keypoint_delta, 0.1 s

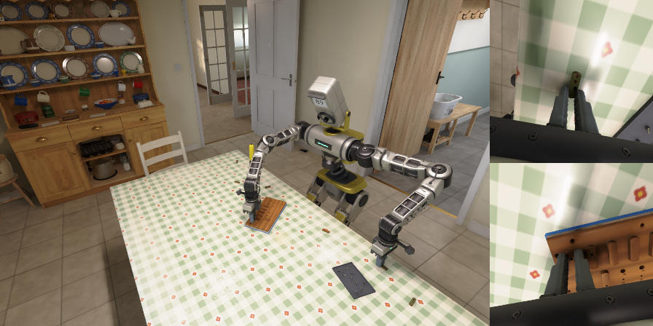R 0 902 1072, 2 100 -1, 47 0 88, 11. L 527 922 788, 1 100 1, -85 1 -53, 11. Base. Camera 936, -2 47 88, 100 5 0

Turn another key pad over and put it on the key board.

R501496499506500510495500491 L500500500509501505491501494 B500500500
